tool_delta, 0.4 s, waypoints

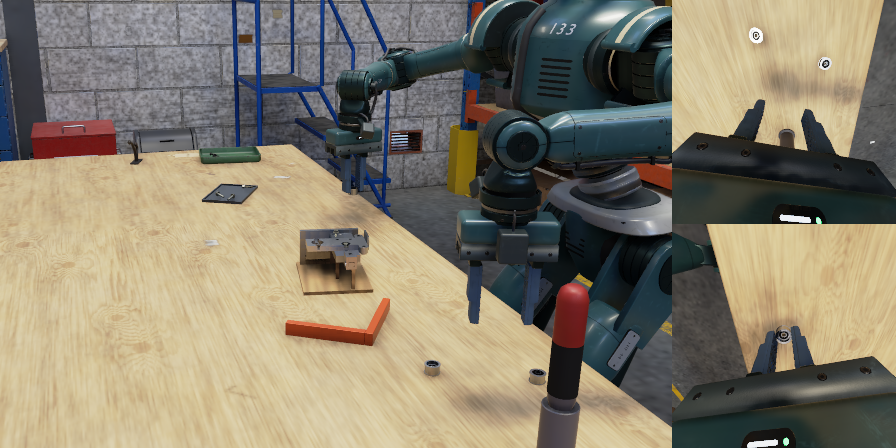R 41 417 1547, 0 100 0, -87 0 -50, 21. L 201 379 833, 0 100 -1, 100 0 -4, 52. Base. Camera 1267, 0 31 95, 100 -1 0

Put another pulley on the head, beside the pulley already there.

R577541485500500446479 L543461535501500510500 B500500500
